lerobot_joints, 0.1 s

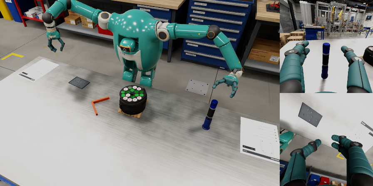R joints 84 111 -67 109 108 -88 82, 368 -470 272, 0 0 -100, 47 -88 0, 27, tips 0 -23 146, 12 21 147, -12 21 146. L joints 9 107 -77 65 78 91 132, 329 709 256, 96 -27 0, -27 -96 0, 88, tips 0 50 151, 12 -55 152, -12 -55 152. Torso joints 460. Base. Camera 1305 622 1007, -68 -31 -67, -41 91 -1
{"right_j1.pos": 84.0, "right_j2.pos": 111.2, "right_j3.pos": -66.8, "right_j4.pos": 109.0, "right_j5.pos": 108.3, "right_j6.pos": -87.8, "right_j7.pos": 81.6, "right_grip.pos": 21, "right_thumb_x.pos": 0.0, "right_thumb_y.pos": -22.6, "right_thumb_z.pos": 145.5, "right_index_x.pos": 11.5, "right_index_y.pos": 21.4, "right_index_z.pos": 146.5, "right_middle_x.pos": -11.5, "right_middle_y.pos": 21.4, "right_middle_z.pos": 146.5, "left_j1.pos": 8.5, "left_j2.pos": 107.0, "left_j3.pos": -76.5, "left_j4.pos": 65.5, "left_j5.pos": 78.4, "left_j6.pos": 91.0, "left_j7.pos": 131.7, "left_grip.pos": 70, "left_thumb_x.pos": 0.0, "left_thumb_y.pos": 50.2, "left_thumb_z.pos": 151.4, "left_index_x.pos": 11.5, "left_index_y.pos": -55.3, "left_index_z.pos": 151.5, "left_middle_x.pos": -11.5, "left_middle_y.pos": -55.1, "left_middle_z.pos": 151.7, "t1.pos": 460.3, "forward.pos": 0.0, "left.pos": 0.0, "turn_left.pos": 0.0}

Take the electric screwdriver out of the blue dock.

{"right_j1.pos": 84.0, "right_j2.pos": 111.2, "right_j3.pos": -66.8, "right_j4.pos": 109.0, "right_j5.pos": 108.3, "right_j6.pos": -87.9, "right_j7.pos": 81.6, "right_grip.pos": 21, "right_thumb_x.pos": 0.0, "right_thumb_y.pos": -22.5, "right_thumb_z.pos": 145.9, "right_index_x.pos": 11.5, "right_index_y.pos": 20.7, "right_index_z.pos": 146.5, "right_middle_x.pos": -11.5, "right_middle_y.pos": 21.6, "right_middle_z.pos": 146.5, "left_j1.pos": 8.5, "left_j2.pos": 104.2, "left_j3.pos": -76.0, "left_j4.pos": 68.4, "left_j5.pos": 79.8, "left_j6.pos": 87.5, "left_j7.pos": 125.8, "left_grip.pos": 57, "left_thumb_x.pos": 0.0, "left_thumb_y.pos": 39.2, "left_thumb_z.pos": 150.4, "left_index_x.pos": 11.5, "left_index_y.pos": -46.3, "left_index_z.pos": 151.5, "left_middle_x.pos": -11.5, "left_middle_y.pos": -46.1, "left_middle_z.pos": 151.7, "t1.pos": 460.2, "forward.pos": 0.0, "left.pos": 0.0, "turn_left.pos": 0.0}
